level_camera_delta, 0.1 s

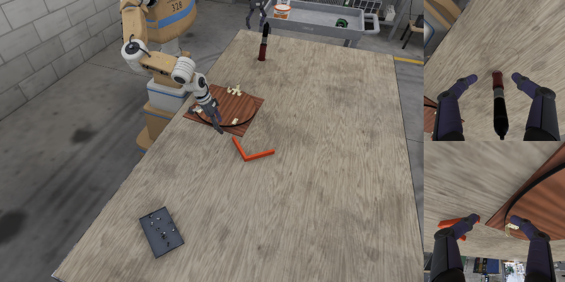R 42 774 855, 43 90 2, -4 0 100, 59, tips 0 -38 146, 0 38 147. L 257 648 1582, 2 100 -3, 88 0 47, 63, tips 0 40 146, 0 -40 146. Base. Camera 824, 1 71 70, 100 -1 0

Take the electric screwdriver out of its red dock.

R500500500t500500500i500500500 L515500494500499500501t500500500i500500500 B500500500
